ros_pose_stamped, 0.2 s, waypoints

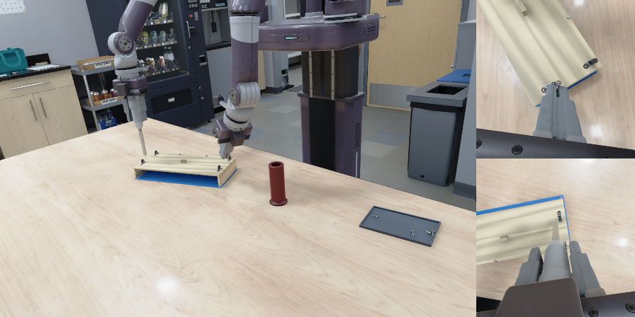R 547 -242 200, 1 1 -100, 42 -91 0, 35. L 428 29 98, -3 -54 -84, -96 24 -12, 2. Base. Camera 1031 804 487, -59 -70 -39, -73 67 -10
right_pose: {position: {x: 0.5468, y: -0.2415, z: 0.1996}, orientation: {x: -0.976, y: -0.218, z: -0.007, w: 0.003}}
right_gripper: {position: 0.0355}
left_pose: {position: {x: 0.4277, y: 0.0294, z: 0.0981}, orientation: {x: 0.580, y: -0.766, z: 0.213, w: 0.181}}
left_gripper: {position: 0.0017}
base: {forward: 0.0000, left: 0.0000, turn_left: 0.000}

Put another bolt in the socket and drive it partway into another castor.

right_pose: {position: {x: 0.5474, y: -0.2478, z: 0.1979}, orientation: {x: -0.976, y: -0.217, z: -0.007, w: 0.003}}
right_gripper: {position: 0.0000}
left_pose: {position: {x: 0.4407, y: -0.0077, z: 0.0958}, orientation: {x: 0.648, y: -0.698, z: 0.221, w: 0.210}}
left_gripper: {position: 0.0000}
base: {forward: 0.0000, left: 0.0001, turn_left: 0.000}
